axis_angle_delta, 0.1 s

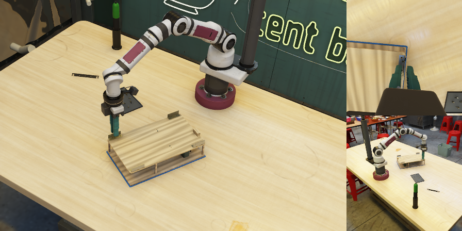R 489 -161 94, 0 0 -100, -47 -88 0, 10. Camera 1498 624 1301, -66 -36 -66, -52 85 5

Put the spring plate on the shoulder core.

position: 0.0 0.0 0.6; rotation: -0.72 0.03 0.69 0.1
